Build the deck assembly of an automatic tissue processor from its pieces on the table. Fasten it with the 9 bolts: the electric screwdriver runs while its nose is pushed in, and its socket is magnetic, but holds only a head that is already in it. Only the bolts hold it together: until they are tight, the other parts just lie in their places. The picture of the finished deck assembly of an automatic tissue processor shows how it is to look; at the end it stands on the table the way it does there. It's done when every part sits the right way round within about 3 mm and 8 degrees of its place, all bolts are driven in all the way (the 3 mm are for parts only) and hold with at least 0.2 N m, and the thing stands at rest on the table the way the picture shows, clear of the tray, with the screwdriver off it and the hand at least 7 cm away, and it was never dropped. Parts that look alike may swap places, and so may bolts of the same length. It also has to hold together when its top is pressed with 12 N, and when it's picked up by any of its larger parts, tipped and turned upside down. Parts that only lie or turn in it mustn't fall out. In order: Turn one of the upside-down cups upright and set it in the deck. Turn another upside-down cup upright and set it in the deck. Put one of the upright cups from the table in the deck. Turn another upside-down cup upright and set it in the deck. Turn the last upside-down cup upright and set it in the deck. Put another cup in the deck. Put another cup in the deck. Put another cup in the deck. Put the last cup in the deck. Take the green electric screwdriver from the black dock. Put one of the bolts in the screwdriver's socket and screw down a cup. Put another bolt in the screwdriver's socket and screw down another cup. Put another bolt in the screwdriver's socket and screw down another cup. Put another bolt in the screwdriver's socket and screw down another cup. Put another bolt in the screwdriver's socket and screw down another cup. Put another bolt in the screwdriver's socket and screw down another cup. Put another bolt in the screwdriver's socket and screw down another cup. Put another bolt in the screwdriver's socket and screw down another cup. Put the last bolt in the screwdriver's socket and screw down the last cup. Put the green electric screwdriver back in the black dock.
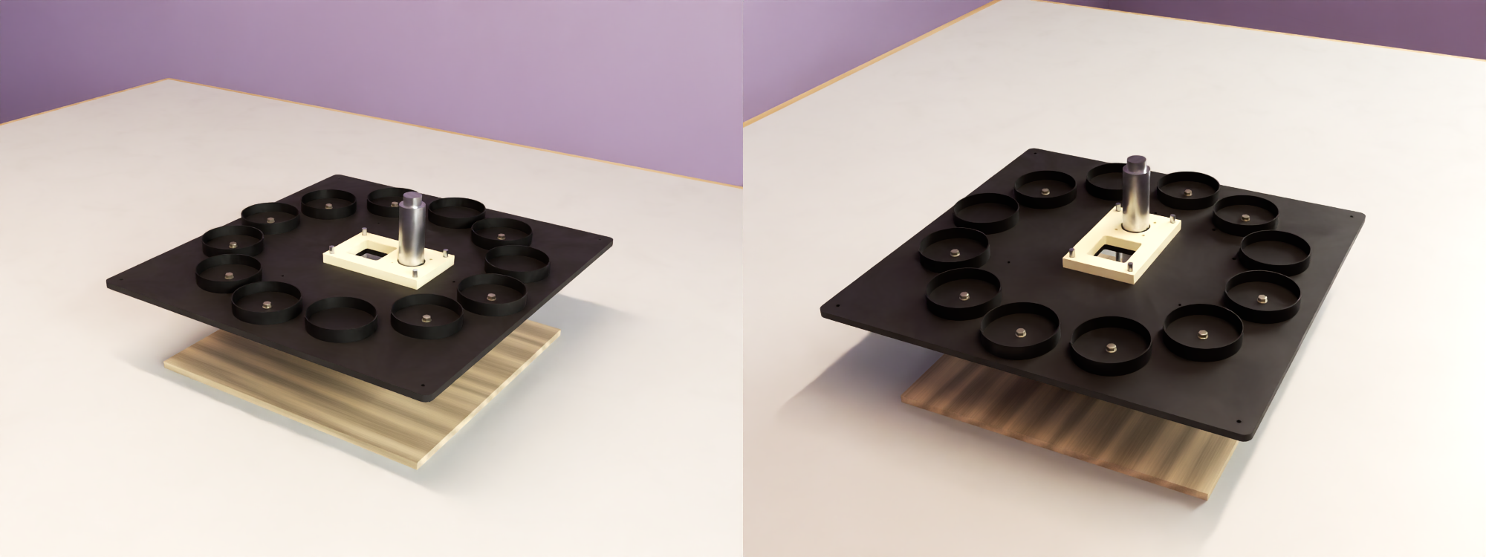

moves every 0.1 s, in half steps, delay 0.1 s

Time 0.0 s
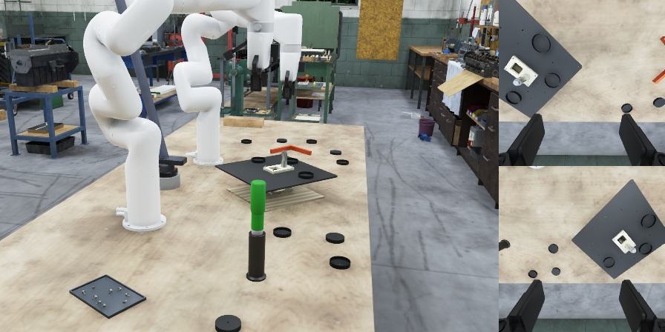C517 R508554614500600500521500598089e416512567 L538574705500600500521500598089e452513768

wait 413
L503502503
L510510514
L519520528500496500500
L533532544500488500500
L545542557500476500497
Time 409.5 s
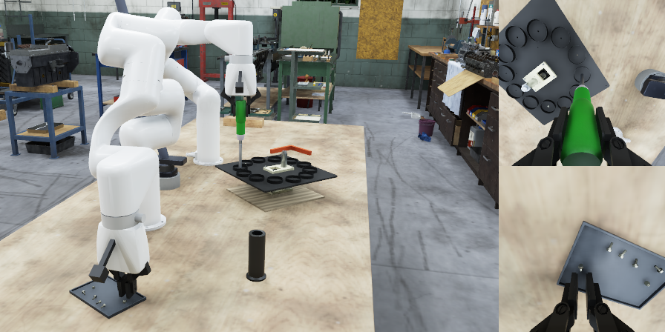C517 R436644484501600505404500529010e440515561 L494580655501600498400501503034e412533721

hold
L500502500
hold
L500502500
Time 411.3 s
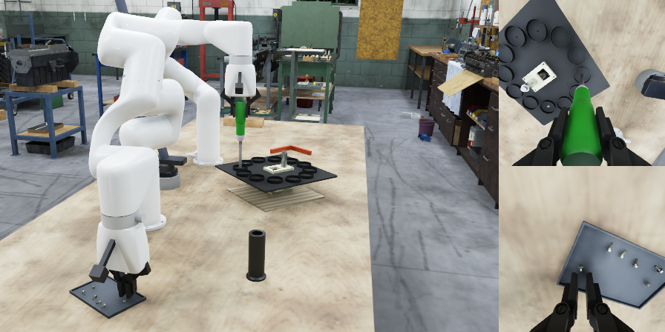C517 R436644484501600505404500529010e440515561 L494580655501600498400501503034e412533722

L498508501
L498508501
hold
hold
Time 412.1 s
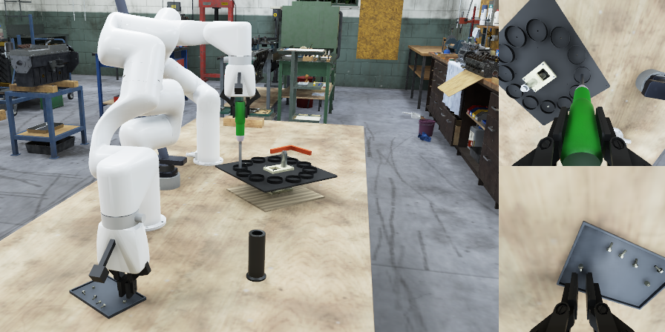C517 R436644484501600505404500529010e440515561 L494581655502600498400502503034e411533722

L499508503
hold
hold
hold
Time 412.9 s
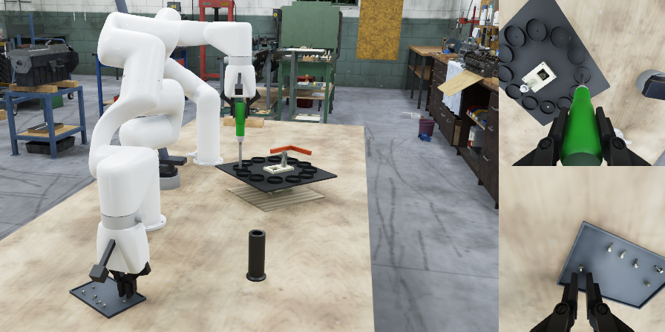C517 R436644484501600505404500529010e440515561 L494581656501600498400501503034e411533722

L498508501
R502502499
R503506501
R503508501
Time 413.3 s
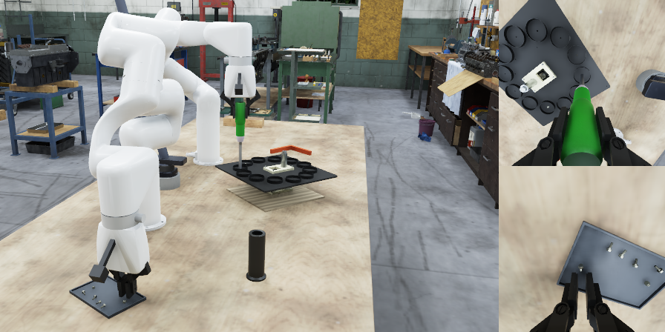C517 R437644484501600505404500529010e440515560 L494581656501600498400502503034e411533722

R501510502 L498508501
R501510502
R500510500
R499506498
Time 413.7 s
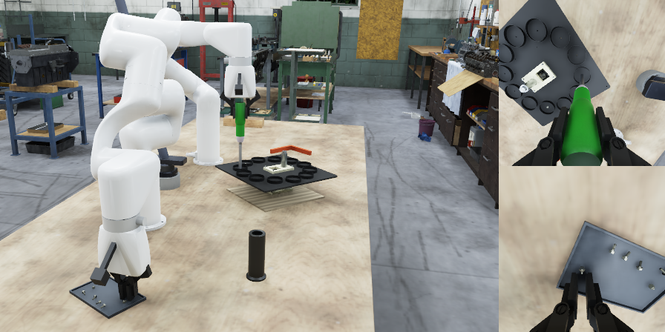C517 R437646484501600505404500529010e441516559 L494581656501600498400502502034e411534722

R499506498 L498508501
R500500500
hold
hold
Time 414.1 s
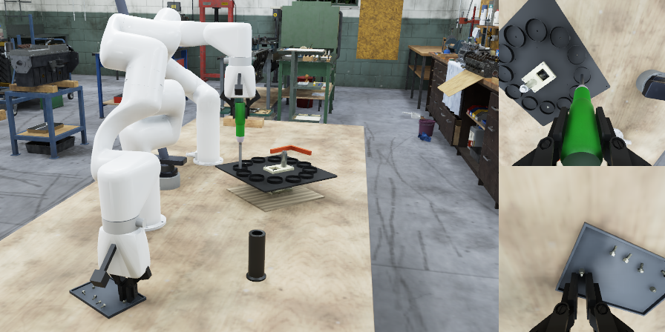C517 R437646484501600505404500529010e441516559 L494581656502600498400502503034e411533722

hold
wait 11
R500500500500500500490
L500502500
R500502500 L501492497
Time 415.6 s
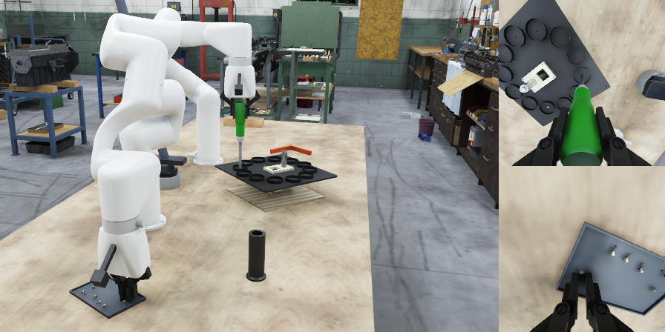C517 R437646484501600505404500529003e441516559 L494581655502600498400502503034e411533722

L503478497
L502466499
L502454499
L503458501
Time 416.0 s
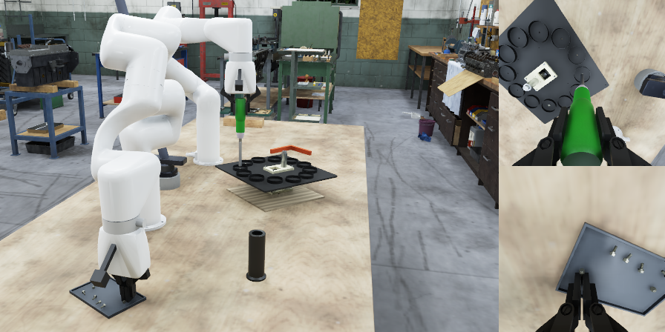C517 R437646484501600505404500529002e441516559 L494576655501600498400501503034e413532722

L502472499
L503480501
hold
hold
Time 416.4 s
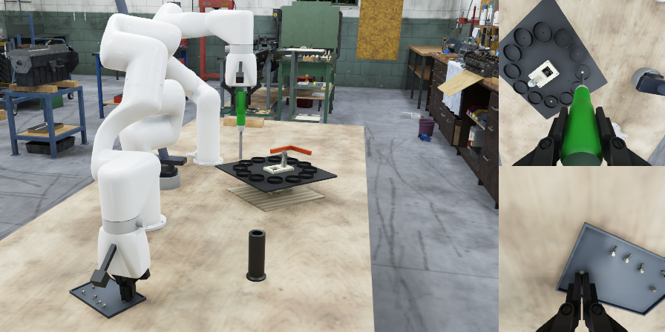C517 R437646484501600505404500529002e441516559 L494572655501600498400501503034e414531722

hold
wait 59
R500498500 L501496497
R501486502 L508494493
R506468506 L519490486500498500500
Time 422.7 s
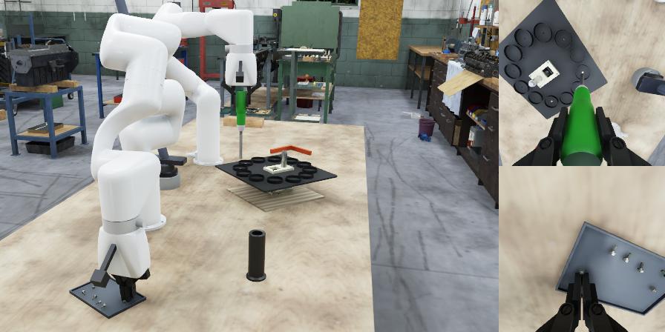C517 R437646484501600505404500529002e440516559 L495571655501600498400501504034e415530721

R523452526502496499500 L531486480500496500500
R537448553504490499500 L542482474500496500500
R552444574508478498500 L553478467500494500500
R555448581514466498500 L558476463498492501500
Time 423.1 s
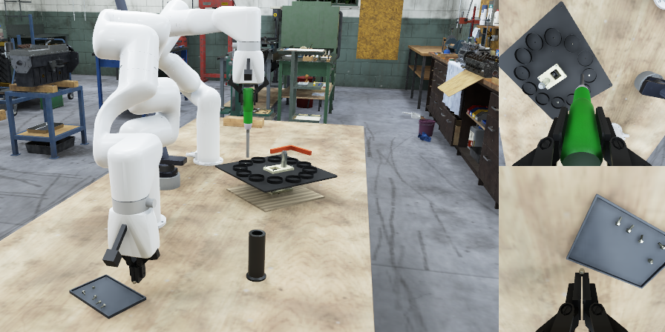C517 R443635493502600507402500522002e430511572 L503568650501600499400501500034e423527716

R558448587519452494500 L566474456498490501500
R551456585525442492500 L567476458499490498500
R550460581526436488500 L562476458499490498500
R551466578527436485500 L555478462497492499500
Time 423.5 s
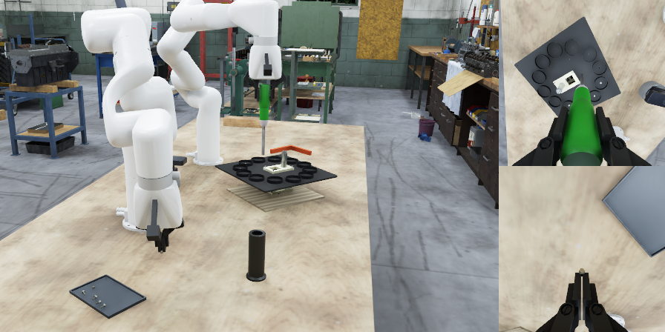C517 R455626510502598521401505484002e419510581 L516563641501600499400501493034e438524709

R551470576526436482500 L551480468498494501500
R551476578527434479500 L544482474498494501500
R552478580526436477500 L535486477
R555482581527438473500 L530488480499498498500
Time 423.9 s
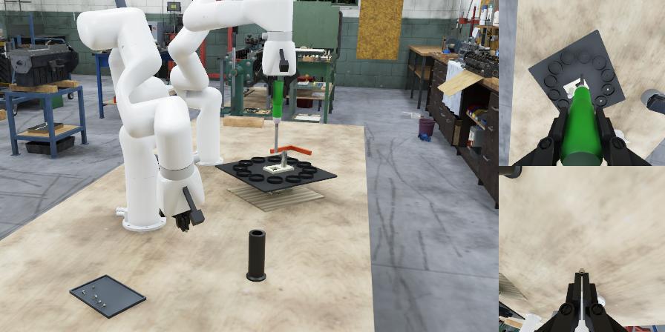C517 R465621526501592538420524445002e417510582 L525560635501600498401501489034e449525703

R556484579526440469500 L521492487
R554490580527440466500 L515494493
R551492578527444465500 L508496498
R554494580528444462500
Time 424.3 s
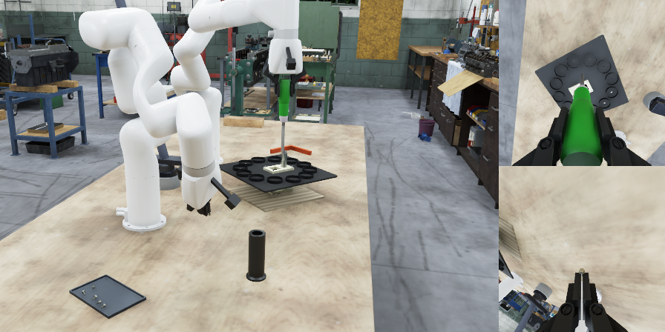C517 R476618542501584554456549425002e419510580 L529559634501600498401501489034e452525701

R557498581527444460500
R556500579526448456500
R557500581526450454500
R555498577525454452500
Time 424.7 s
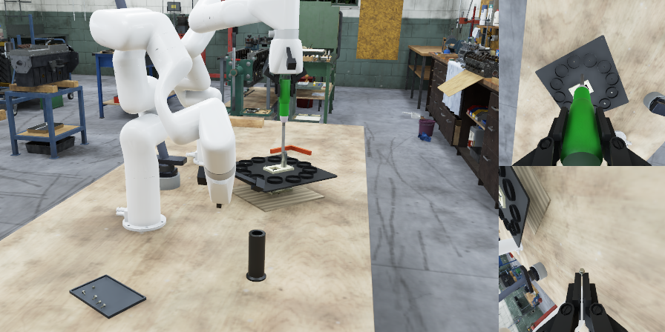C517 R487618558501572569502569428002e427510578 L528559633501600498401501489034e452525701

R554498580526454450500
R554496580528456447500
R553496578527460446500
R553498578527462446500
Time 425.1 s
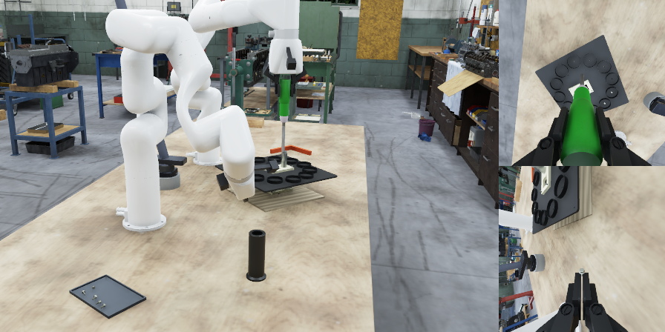C517 R496617572500560580542572445002e435510577 L528559633501600498401501489034e452525702

R553498576526466444500
R555498577526468442500
R557498581525470440500
R557498581525474440500
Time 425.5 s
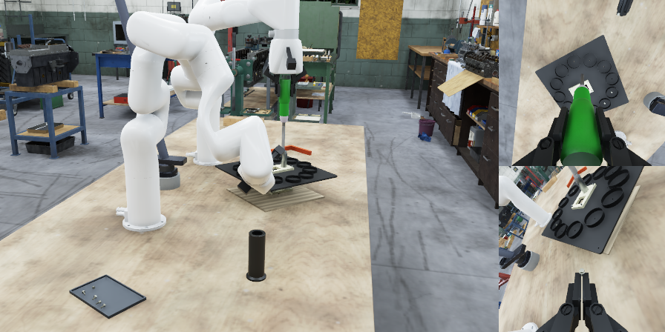C517 R509617590500543590582551476002e449514578 L528559633501600498401501489034e452525702

R558500580525476438500
R560504584525480440500
R560502592523484447500
R557504597518488457500
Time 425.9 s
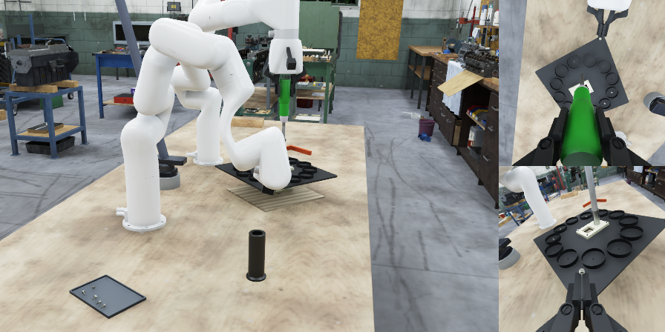C517 R519617605500529596598520494002e457517578 L528559633501600498401501489034e452525702

R552504593511494469500
R538508582507498481500
R524512570503500491500
R511514555e511506522
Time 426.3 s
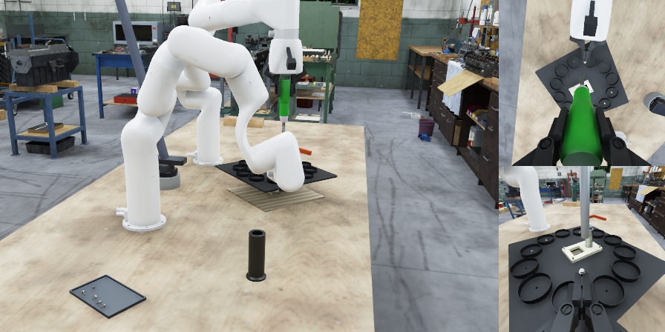C517 R529618625499522598600500501002e466521582 L528559633501600498401501489034e452525701

R506514538
R501508525
R501506510
hold
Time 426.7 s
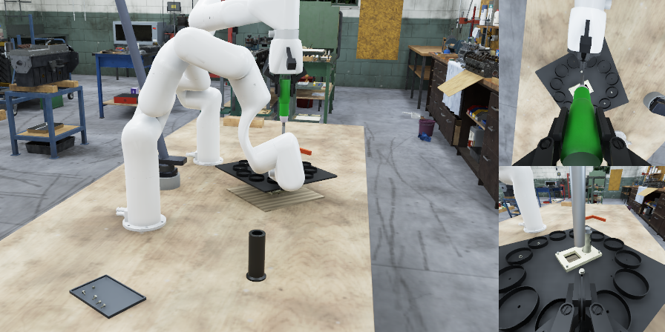C517 R529620631500522598600500500002e467522585 L528559633501600498401501489034e452525702

hold
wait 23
R500500500499500498500
R499498498493500498500 L500498500500502500500
R497498497487500500500
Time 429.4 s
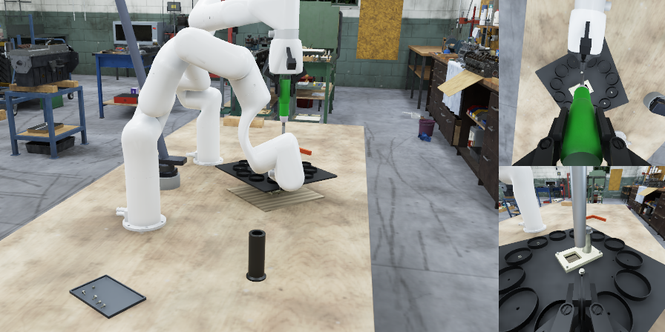C517 R529620630500522598600500500002e467522585 L528559633501600498401501489034e452525702

R497496497485500500500 L500496500500502500500
R496498495487500500500
L500498500
hold
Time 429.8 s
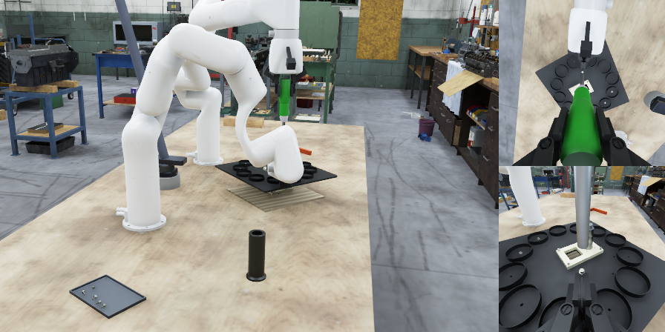C517 R529620629501531595600499500002e462519586 L528559633501600498400501490034e453525702

hold
hold
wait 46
L498506501e494506494
L497516499
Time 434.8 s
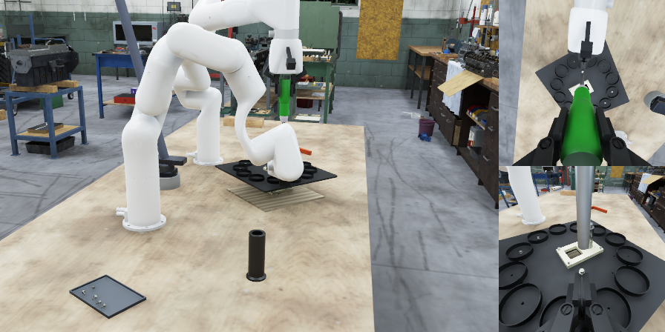C517 R529620629500531595600499500002e462519586 L528559633501600498400501490034e452526701

L497526497
L499530498
L498526501
L498518501
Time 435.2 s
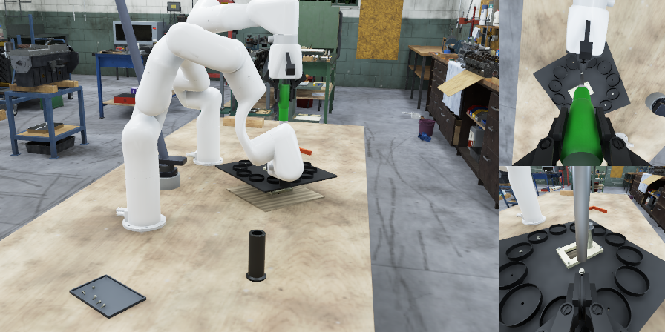C517 R529620629500531595600499500002e462519586 L528565633501600499400501490034e449527701

L500506500
hold
hold
hold
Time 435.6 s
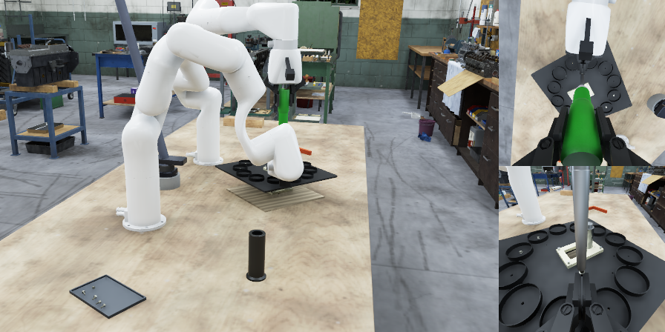C517 R529620629500531595600499500002e462519586 L528566633501600498400501490034e449527701

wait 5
L500500500
L500502500
L500504500
hold
L500500500
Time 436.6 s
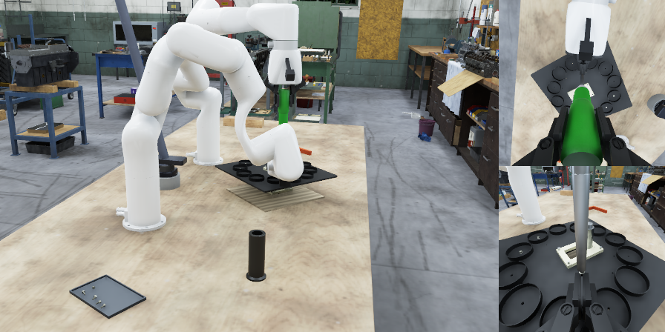C517 R529620629500531595600499500002e462519586 L528567633501600498400501490034e449527701

L500500500
L500502500
hold
L500500500
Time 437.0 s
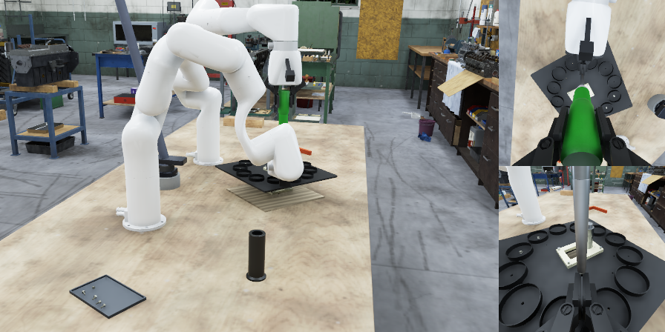C517 R529620629500531595600499500002e462519586 L528568633501600498400501490034e449527701

L500500500
L500502500
hold
L500500500
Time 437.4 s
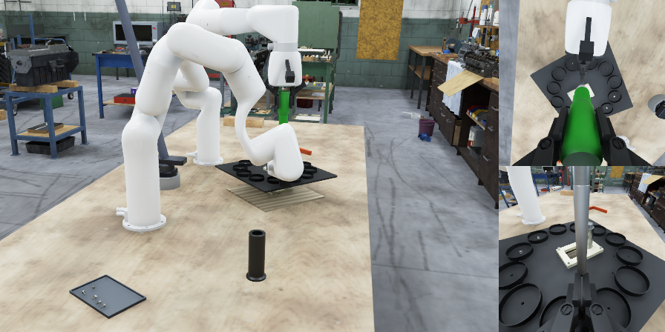C517 R529620629500531595600499500002e462519586 L528568633501600499400501490034e448527701

L500502500
hold
hold
R500498500500500500500
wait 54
R500498500500500500514
R500498500500500500505
hold
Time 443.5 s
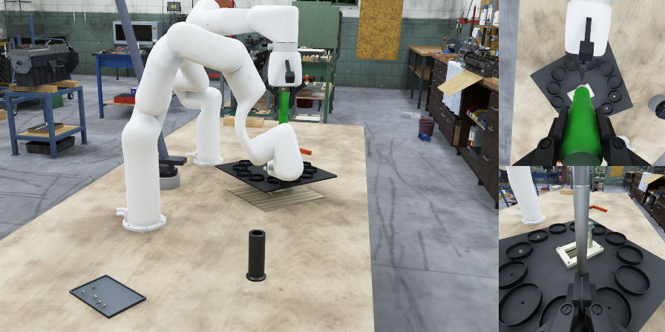C517 R529620629500532595600500500002e461518586 L528568633501600499400501490034e448527701

hold
L500496500
R499498490 L500490500
R499494475 L498482501
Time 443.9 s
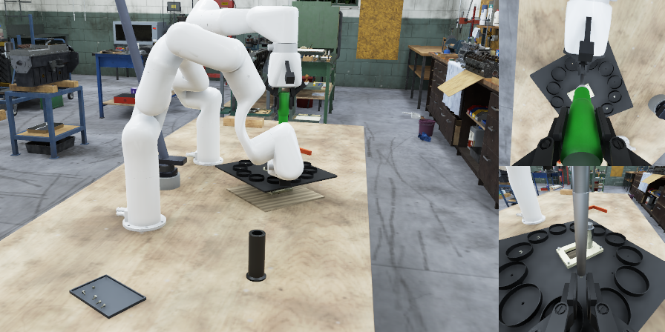C517 R529620629500532595600499500011e461518586 L528569633501600499400501490034e448527701

R488490454499502503500 L487480504
R468490437499502504500 L469486508
R449492422497504511500 L449496510
R436494415493504519500 L438500515
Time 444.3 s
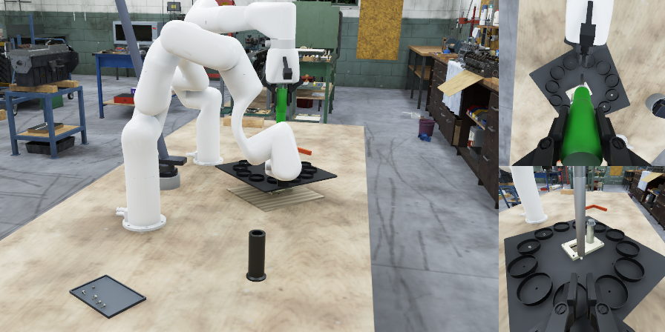C517 R524618619501532595600502499011e457516582 L524566634501600498400501490034e444525704

R428496411488508529500 L429506516e440498529
R424502410485512538500 L426512517
R422504409481518548500 L423518515
R422504417479522553500 L438518515
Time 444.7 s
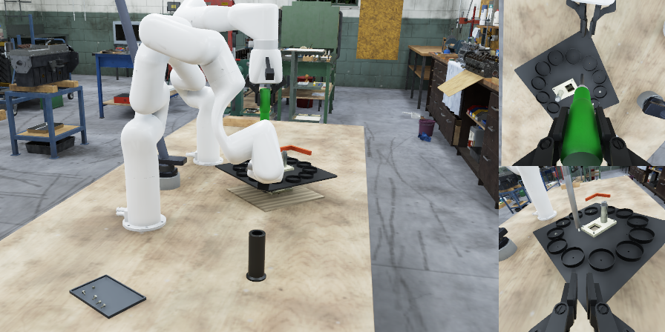C517 R511617603500539592598519491011e449513580 L511568637501600498400501490034e435525709

R421502414474526558500 L447520512501500502500
R425504419474528556500 L459522509
R426504418475530556500 L473522506
R423504415475534554503 L480524504
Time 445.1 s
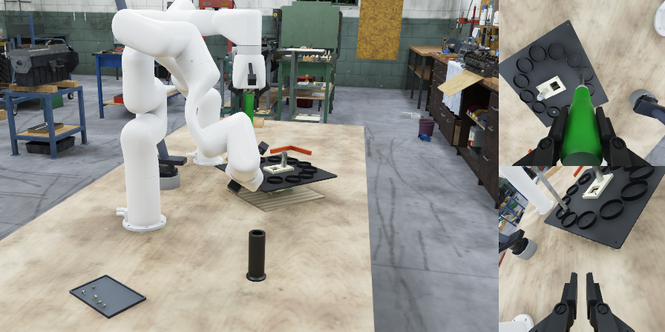C517 R494618584499555584577554466011e432510578 L499572640501600498400501490034e424527715

R426502416474534552503 L490522503
R425502414472536553503 L497516503
R421502415472538551495 L501510502
R421502415473540548500
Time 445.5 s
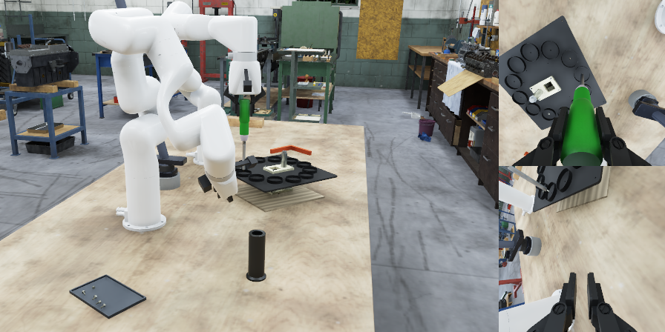C517 R480619569497566575547567443014e423509580 L497577640501600498400501490034e423528715

R421500414472542546500
R423502415472542544500
R421502414471546542500
R418504412471548541500
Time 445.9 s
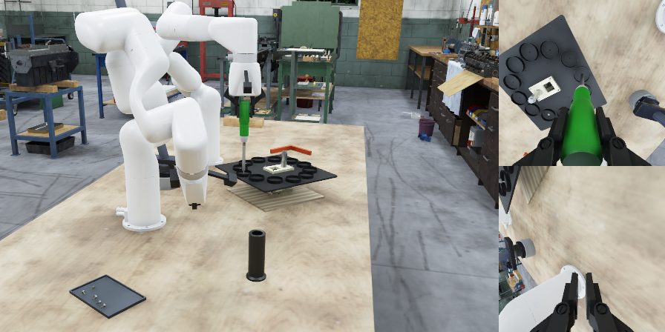C517 R462619550495579561500562421009e413510584 L497577640501600498400500490034e422528715

R418506410470550539500
R422512411469548537500
R420518410469552535500
R422522409470554532500
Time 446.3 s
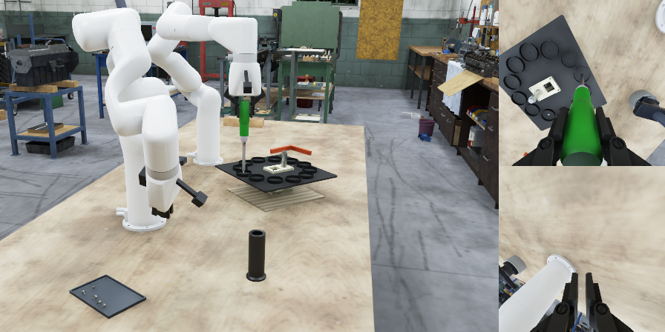C517 R447620535493587549462543418009e412510586 L497577640501600498400500490034e422528715

R425526412469552528500
R429532419470550524500
R427540420471548522500
R430546423476540518500
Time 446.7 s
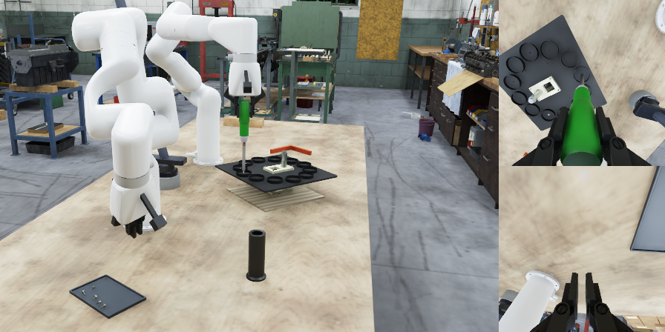C517 R430627516490594533424514436009e418510581 L497577640501600498400501490034e422528715

R435548426481530512500
R441546432485520507500
R451544442491512505500
R461540456495506504500
